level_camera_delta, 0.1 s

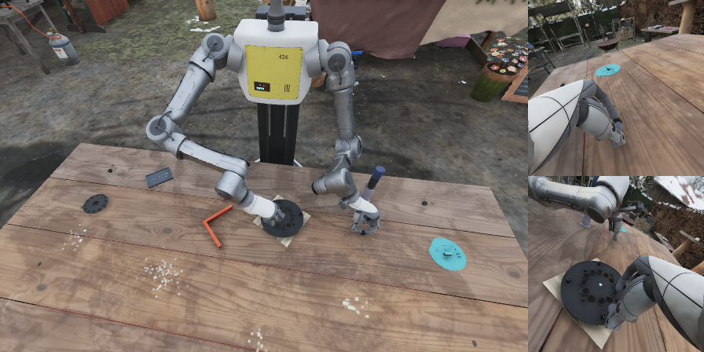R 4 816 454, 13 99 8, 93 -9 -37, 18, tips 16 27 122, 17 75 124, 7 47 80, -11 44 71. L 351 845 404, 0 92 -39, -99 6 14, 2, tips 17 -38 123, 19 -64 124, 7 -49 68, -12 -47 60. Base. Camera 870, -2 78 63, 100 2 0

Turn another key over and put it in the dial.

R500500500500500500499t500500500i500500500m500500500r500500500 L495497506510516498498t501492497i501508496m500500500r500501500 B500500500
